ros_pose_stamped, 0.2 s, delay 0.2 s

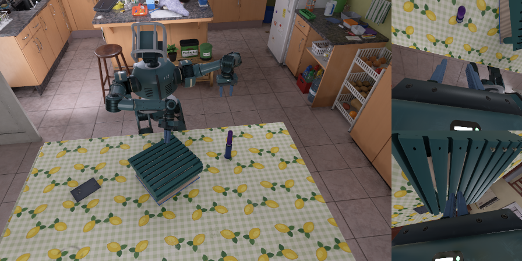R 477 -36 225, 54 -28 -79, 71 65 25, 5. L 389 352 404, 0 0 -100, -18 -98 0, 46. Base. Camera 1496 -163 1283, -69 20 -70, 30 95 -2
right_pose: {position: {x: 0.4770, y: -0.0356, z: 0.2249}, orientation: {x: 0.416, y: 0.850, z: -0.009, w: 0.321}}
right_gripper: {position: 0.0055}
left_pose: {position: {x: 0.3886, y: 0.3517, z: 0.4039}, orientation: {x: -0.996, y: 0.091, z: -0.002, w: 0.000}}
left_gripper: {position: 0.0457}
base: {forward: 0.0000, left: 0.0000, turn_left: 0.000}

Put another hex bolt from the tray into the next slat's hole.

right_pose: {position: {x: 0.4788, y: 0.0340, z: 0.2258}, orientation: {x: 0.159, y: 0.933, z: -0.061, w: 0.317}}
right_gripper: {position: 0.0000}
left_pose: {position: {x: 0.3886, y: 0.3516, z: 0.4040}, orientation: {x: -0.996, y: 0.091, z: -0.002, w: 0.000}}
base: {forward: 0.0002, left: 0.0002, turn_left: 0.000}
